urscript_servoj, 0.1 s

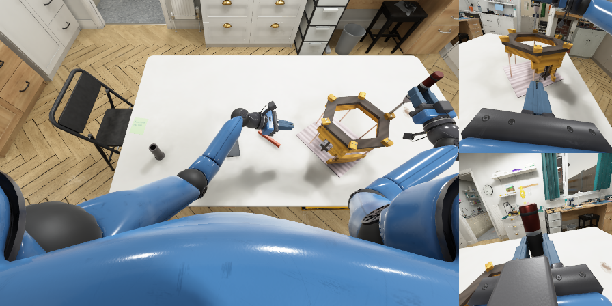R joints 59 29 76 83 -61 -73, 569 -664 336, 100 1 2, 1 -100 0, 30. L joints -30 27 64 69 -59 98, 534 -252 174, 4 -95 -31, -100 -2 -6, 2. Torso joints 681. Base. Head 0 64. Camera 91 2 826, 44 0 -90, 0 -100 0
servoj([1.0354, 0.5088, 1.3195, 1.4422, -1.0617, -1.2797]) # right
rq_move(175) # right
servoj([-0.5225, 0.4659, 1.1105, 1.1989, -1.0383, 1.7029]) # left
rq_move(250) # left
set_torso([0.681])
set_base([0.000, 0.000, 0.0000])
set_head([0.0010, 1.1187])

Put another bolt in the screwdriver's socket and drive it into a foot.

servoj([1.0339, 0.5103, 1.3003, 1.4479, -1.0580, -1.3029]) # right
rq_move(255) # right
servoj([-0.5868, 0.5044, 1.0087, 1.4175, -0.8457, 1.6034]) # left
rq_move(255) # left
set_base([0.000, 0.000, 0.0001])
set_head([0.0038, 1.1187])
